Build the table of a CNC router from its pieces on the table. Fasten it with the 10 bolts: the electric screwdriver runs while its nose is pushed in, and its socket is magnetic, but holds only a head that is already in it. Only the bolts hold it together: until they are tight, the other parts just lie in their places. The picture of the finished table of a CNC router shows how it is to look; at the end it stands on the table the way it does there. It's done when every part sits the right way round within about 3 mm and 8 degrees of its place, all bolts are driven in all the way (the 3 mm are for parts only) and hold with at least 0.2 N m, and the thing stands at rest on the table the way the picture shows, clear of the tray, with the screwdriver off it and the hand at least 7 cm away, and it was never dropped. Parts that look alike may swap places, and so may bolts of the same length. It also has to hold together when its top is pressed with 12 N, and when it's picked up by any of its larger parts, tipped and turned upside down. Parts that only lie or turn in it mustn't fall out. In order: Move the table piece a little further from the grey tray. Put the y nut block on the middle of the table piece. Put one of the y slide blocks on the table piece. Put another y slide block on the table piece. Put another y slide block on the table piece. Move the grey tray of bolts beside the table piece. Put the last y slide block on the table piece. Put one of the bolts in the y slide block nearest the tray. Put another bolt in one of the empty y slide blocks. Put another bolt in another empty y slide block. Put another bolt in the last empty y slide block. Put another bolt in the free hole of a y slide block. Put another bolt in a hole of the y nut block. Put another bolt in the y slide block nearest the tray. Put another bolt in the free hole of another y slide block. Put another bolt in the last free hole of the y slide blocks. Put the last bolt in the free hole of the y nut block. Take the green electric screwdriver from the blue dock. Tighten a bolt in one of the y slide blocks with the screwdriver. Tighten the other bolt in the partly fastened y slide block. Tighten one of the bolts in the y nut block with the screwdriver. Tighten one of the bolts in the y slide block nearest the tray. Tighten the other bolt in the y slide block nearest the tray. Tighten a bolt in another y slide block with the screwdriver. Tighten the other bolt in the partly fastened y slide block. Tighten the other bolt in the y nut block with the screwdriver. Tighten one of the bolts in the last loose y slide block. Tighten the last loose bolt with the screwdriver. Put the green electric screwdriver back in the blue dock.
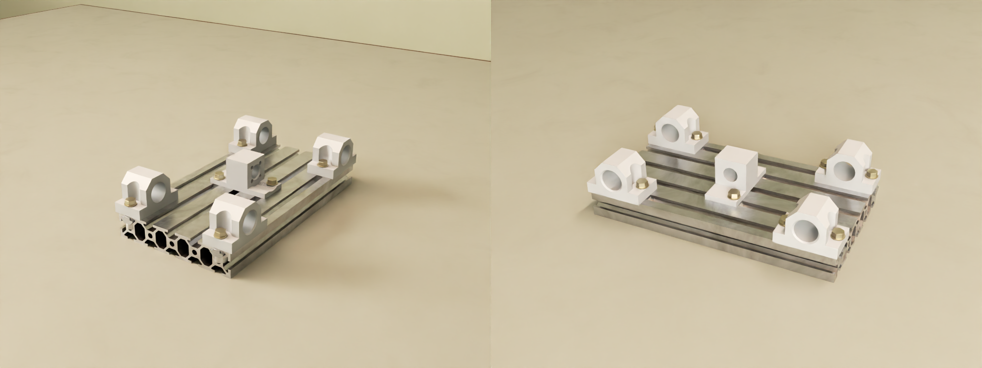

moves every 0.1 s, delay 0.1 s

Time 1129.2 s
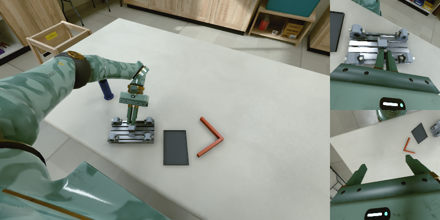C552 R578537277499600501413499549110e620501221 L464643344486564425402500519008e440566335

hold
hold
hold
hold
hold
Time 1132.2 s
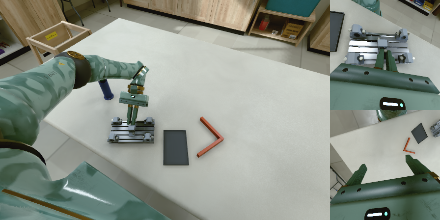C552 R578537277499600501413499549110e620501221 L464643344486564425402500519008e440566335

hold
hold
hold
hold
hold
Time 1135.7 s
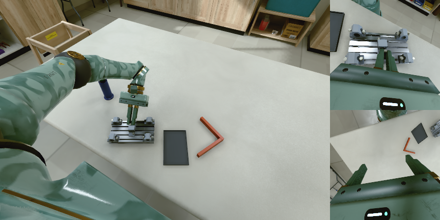C552 R578537277499600501413499549110e620501221 L464643344486564425402500519008e440566335

L500500498500500500515
L500500498500500500509
L500501498
hold
hold
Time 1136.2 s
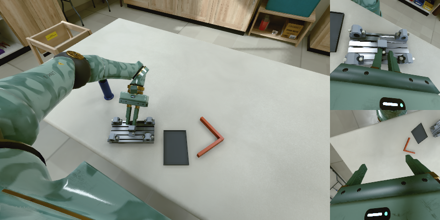C552 R578537277499600501413499549110e620501221 L464643343486564425402500519017e440566335

hold
hold
hold
hold
hold
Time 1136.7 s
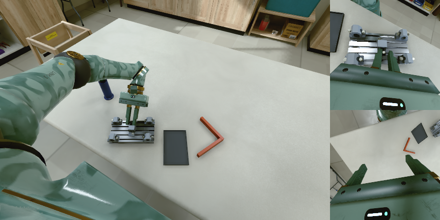C552 R578537277499600501413499549110e620501221 L463643344485564425402500519017e440566335

hold
hold
hold
hold
hold
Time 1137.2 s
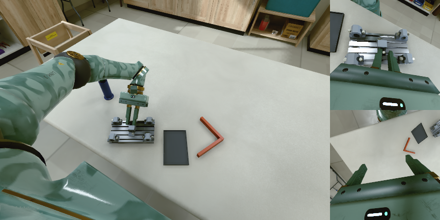C552 R578537277499600501413499549110e620501221 L463643344485564425402500519017e440566335

hold
hold
hold
hold
hold
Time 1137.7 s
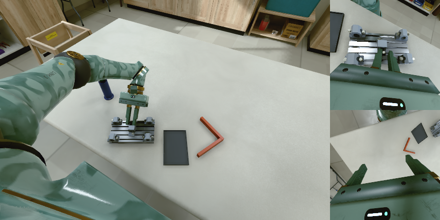C552 R578537277499600501413499549110e620501221 L463643344485564425402500519017e440566335

hold
hold
hold
hold
hold
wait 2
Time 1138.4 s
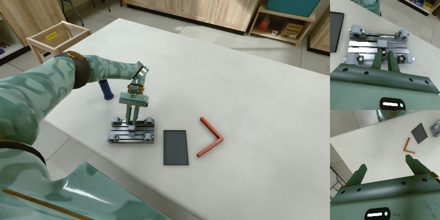C552 R578537277499600501413499549110e620501221 L463643344485564425402500519017e440566335

hold
hold
hold
hold
hold
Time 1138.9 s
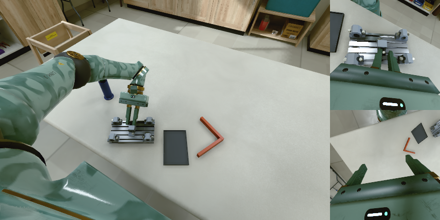C552 R578537277499600501413499549110e620501221 L463643344485564425402500519017e440566335

hold
hold
hold
hold
hold
hold
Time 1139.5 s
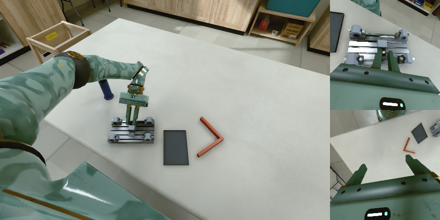C552 R578537277499600501413499549110e620501221 L463643344485564425402500519017e440566335

hold
hold
hold
hold
hold
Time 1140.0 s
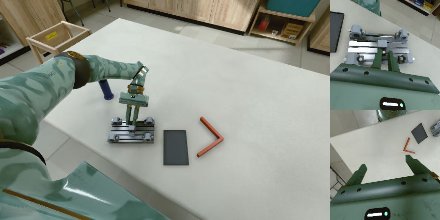C552 R578537277499600501413499549110e620501221 L463643344485564425402500519017e440566335

hold
hold
hold
hold
hold
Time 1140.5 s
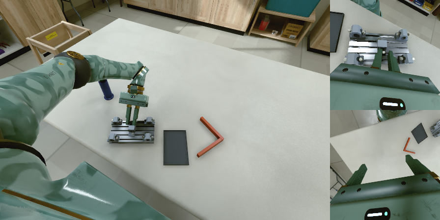C552 R578537277499600501413499549110e620501221 L463643344485564425402500519017e440566335

hold
hold
hold
hold
hold
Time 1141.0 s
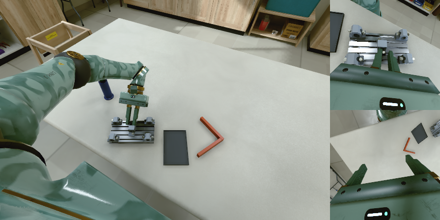C552 R578537277499600501413499549110e620501221 L463643344485564425402500519017e440566335

hold
hold
hold
hold
hold
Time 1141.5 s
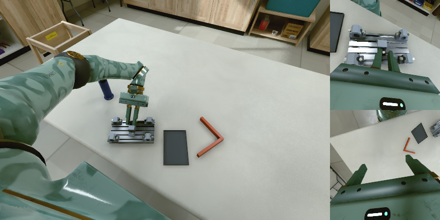C552 R578537277499600501413499549110e620501221 L463643344485564425402500519017e440566335

hold
hold
hold
hold
hold
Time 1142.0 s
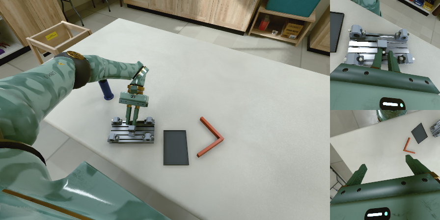C552 R578537277499600501413499549110e620501221 L463643344485564425402500519017e440566335

hold
hold
hold
hold
hold
hold
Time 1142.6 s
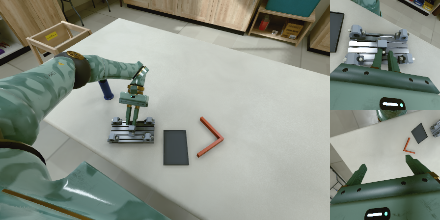C552 R578537277499600501413499549110e620501221 L463643344485564425402500519017e440566335

hold
hold
hold
hold
hold
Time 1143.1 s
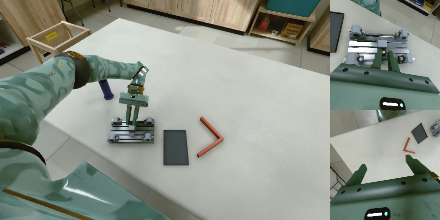C552 R578537277499600501413499549110e620501221 L463643344485564425402500519017e440566335

hold
hold
hold
hold
hold
hold
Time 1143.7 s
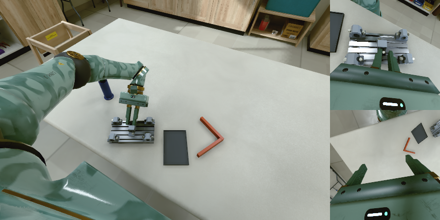C552 R578537277499600501413499549110e620501221 L463643344485564425402500519017e440566335

hold
hold
hold
hold
hold
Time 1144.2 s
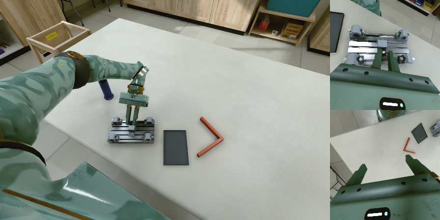C552 R578537277499600501413499549110e620501221 L463643344485564425402500519017e440566335

hold
hold
hold
hold
hold
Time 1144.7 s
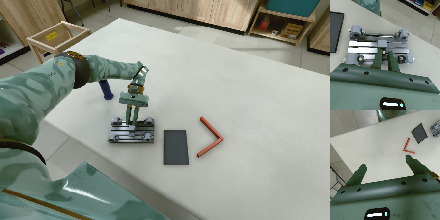C552 R578537277499600501413499549110e620501221 L463643344485564425402500519017e440566335

hold
hold
hold
hold
hold
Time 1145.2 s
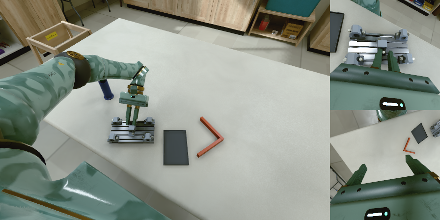C552 R578537277499600501413499549110e620501221 L463643344485564425402500519017e440566335

hold
hold
hold
hold
hold
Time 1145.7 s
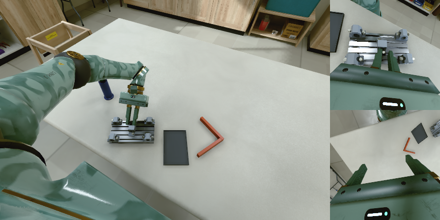C552 R578537277499600501413499549110e620501221 L463643344485564425402500519017e440566335

hold
hold
hold
hold
hold
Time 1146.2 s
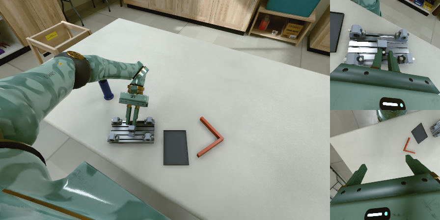C552 R578537277499600501413499549110e620501221 L463643344485564425402500519017e440566335

hold
hold
hold
hold
hold
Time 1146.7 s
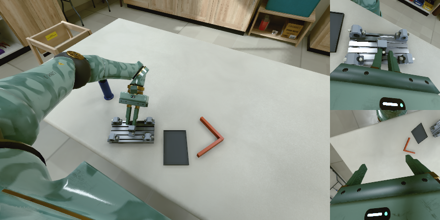C552 R578537277499600501413499549110e620501221 L463643344485564425402500519017e440566335

hold
hold
hold
hold
hold
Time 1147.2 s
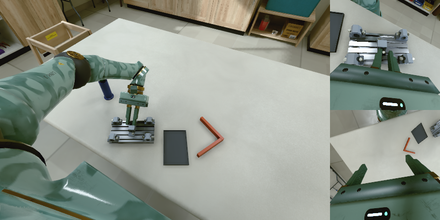C552 R578537277499600501413499549110e620501221 L463643344485564425402500519017e440566335

hold
hold
hold
hold
hold
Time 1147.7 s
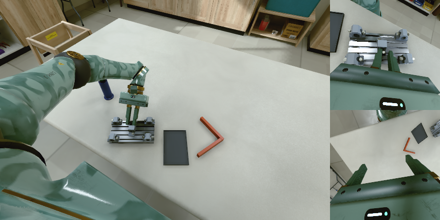C552 R578537277499600501413499549110e620501221 L463643344485564425402500519017e440566335

hold
hold
hold
hold
hold
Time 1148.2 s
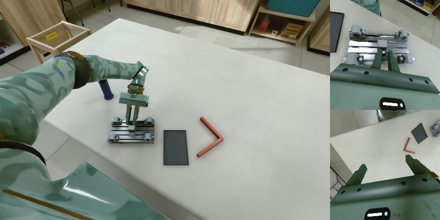C552 R578537277499600501413499549110e620501221 L463643344485564425402500519017e440566335

hold
hold
hold
hold
hold
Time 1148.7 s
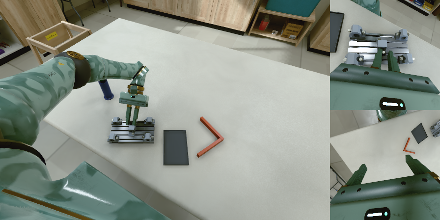C552 R578537277499600501413499549110e620501221 L463643344485564425402500519017e440566335

hold
hold
hold
hold
hold
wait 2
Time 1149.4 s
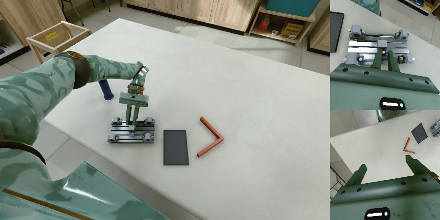C552 R578537277499600501413499549110e620501221 L463643344485564425402500519017e440566335

hold
hold
hold
hold
hold
hold
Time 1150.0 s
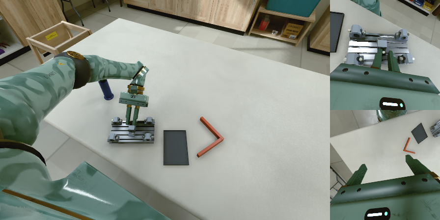C552 R578537277499600501413499549110e620501221 L463643344485564425402500519017e440566335

hold
hold
hold
hold
hold
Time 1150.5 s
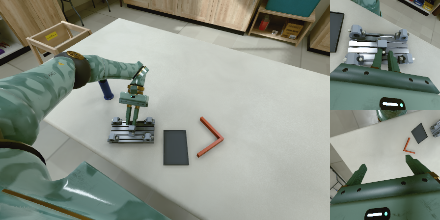C552 R578537277499600501413499549110e620501221 L463643344485564425402500519017e440566335

hold
hold
hold
hold
hold
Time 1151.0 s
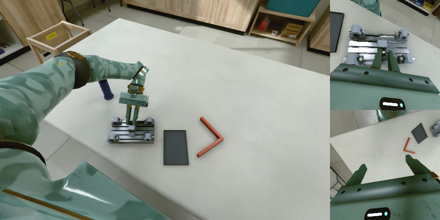C552 R578537277499600501413499549110e620501221 L463643344485564425402500519017e440566335

hold
hold
hold
hold
hold
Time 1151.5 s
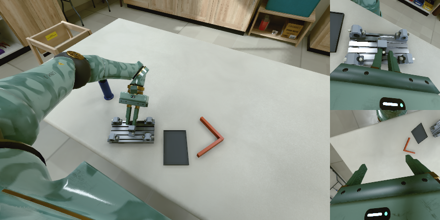C552 R578537277499600501413499549110e620501221 L463643344485564425402500519017e440566335

hold
hold
hold
hold
hold
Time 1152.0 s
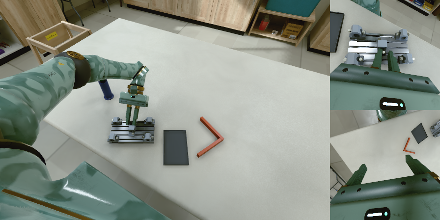C552 R578537277499600501413499549110e620501221 L463643344485564425402500519017e440566335

hold
hold
hold
hold
hold
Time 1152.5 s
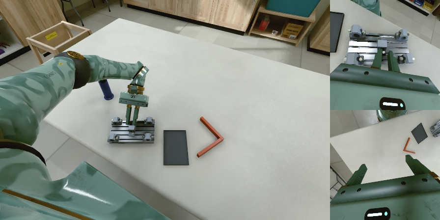C552 R578537277499600501413499549110e620501221 L463643344485564425402500519017e440566335

hold
hold
hold
hold
hold
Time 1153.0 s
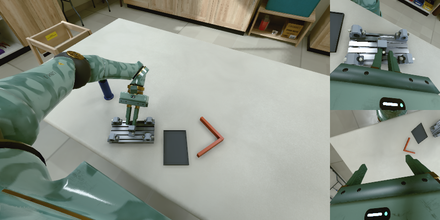C552 R578537277499600501413499549110e620501221 L463643344485564425402500519017e440566335

hold
hold
hold
hold
hold
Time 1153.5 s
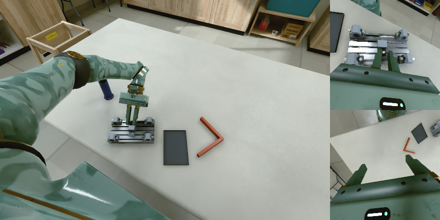C552 R578537277499600501413499549110e620501221 L463643344485564425402500519017e440566335

hold
hold
hold
hold
hold
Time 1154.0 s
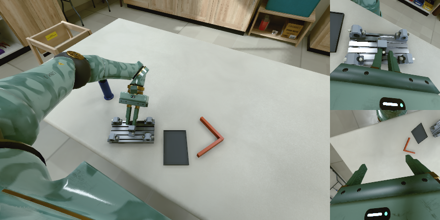C552 R578537277499600501413499549110e620501221 L463643344485564425402500519017e440566335

hold
hold
hold
hold
hold
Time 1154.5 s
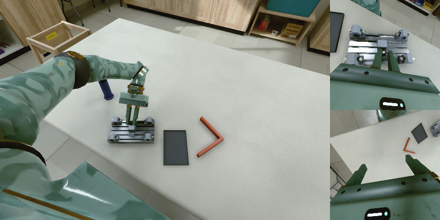C552 R578537277499600501413499549110e620501221 L463643344485564425402500519017e440566335

hold
hold
hold
hold
hold
hold
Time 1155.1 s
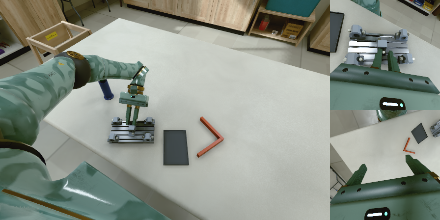C552 R578537277499600501413499549110e620501221 L463643344485564425402500519017e440566335

hold
hold
hold
hold
hold
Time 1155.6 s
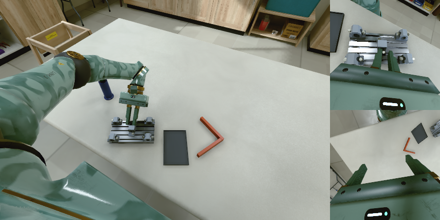C552 R578537277499600501413499549110e620501221 L463643344485564425402500519017e440566335

hold
hold
hold
hold
hold
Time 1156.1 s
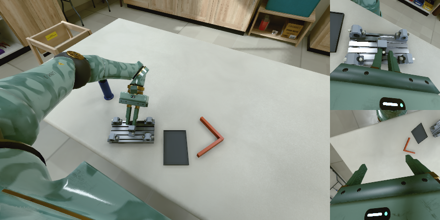C552 R578537277499600501413499549110e620501221 L463643344485564425402500519017e440566335

hold
hold
hold
hold
hold
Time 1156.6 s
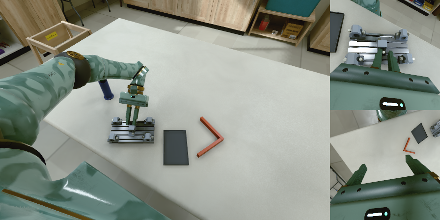C552 R578537277499600501413499549110e620501221 L463643344485564425402500519017e440566335

hold
hold
hold
hold
hold
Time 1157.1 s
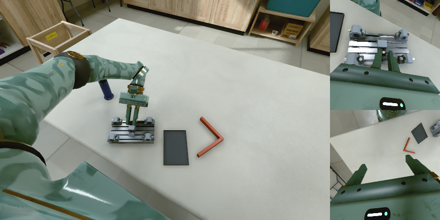C552 R578537277499600501413499549110e620501221 L463643344485564425402500519017e440566335

hold
hold
hold
hold
hold
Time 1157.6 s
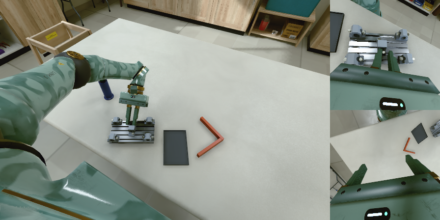C552 R578537277499600501413499549110e620501221 L463643344485564425402500519017e440566335

hold
hold
hold
hold
hold
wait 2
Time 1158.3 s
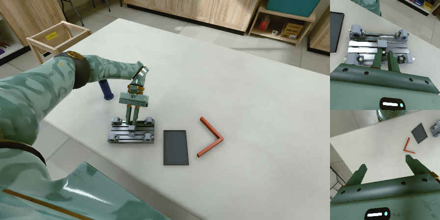C552 R578537277499600501413499549110e620501221 L463643344485564425402500519017e440566335

hold
hold
hold
hold
hold
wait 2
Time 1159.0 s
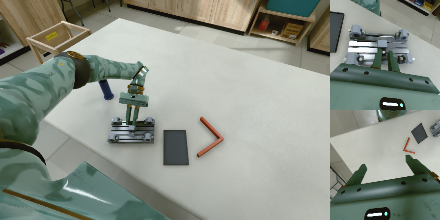C552 R578537277499600501413499549110e620501221 L463643344485564425402500519017e440566335

hold
hold
hold
hold
hold
